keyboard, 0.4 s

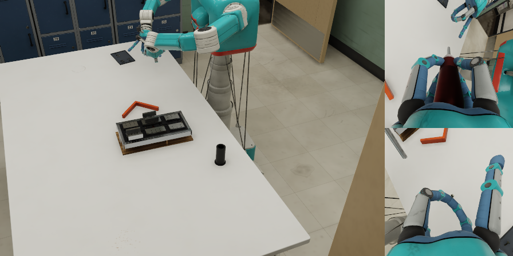R -250 1102 2085, -3 69 -72, -43 64 63, 0, tips 0 -3 111, 87 0 116, 0 4 111, -87 0 116. L -179 1001 1894, -5 67 74, -20 -73 65, 26, tips 0 21 122, 20 0 122, 0 -19 122, -19 0 122. Base. Camera 1233, 0 61 79, 100 -1 0

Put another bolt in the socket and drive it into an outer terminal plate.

R> d14 r1 s21 k4 q10 j11 L> x15 middle 0 0 1
